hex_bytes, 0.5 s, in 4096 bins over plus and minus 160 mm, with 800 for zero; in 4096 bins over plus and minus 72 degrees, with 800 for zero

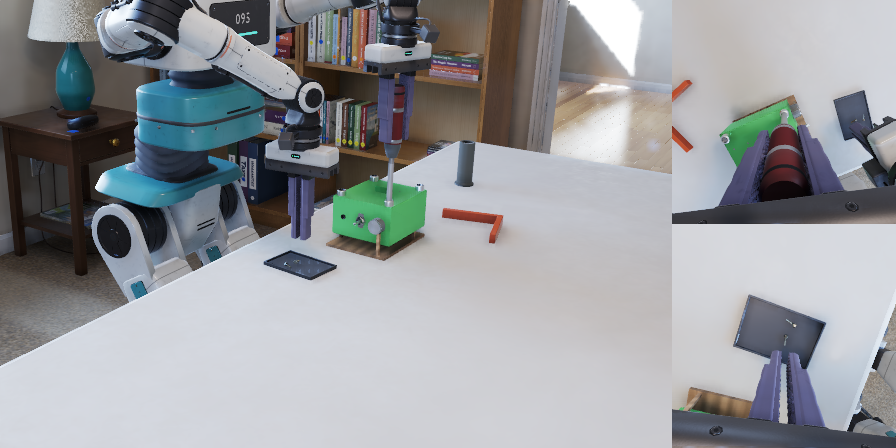R -47 554 1506, 1 100 0, -90 0 44, 8. L 120 373 1553, 0 100 0, -74 0 -67, 34. Camera 615, 1 34 94, 100 -3 0

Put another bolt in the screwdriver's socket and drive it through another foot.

800800800800800800EE5800800800800800800FFF
